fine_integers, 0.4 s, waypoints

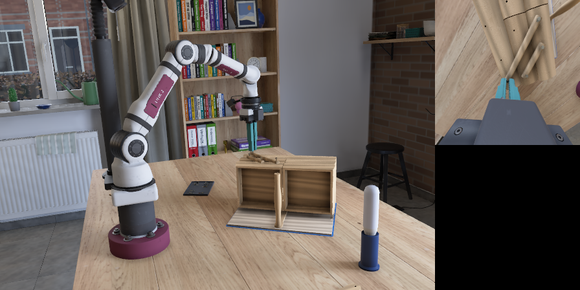R 418 185 196, 0 0 -100, -84 -55 0, 6. Camera -18 -1036 523, 24 94 -23, 96 -26 -6
41783,18506,19573,-27617,14967,-35,568

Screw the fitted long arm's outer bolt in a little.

41640,18502,19119,-18473,25430,21,662
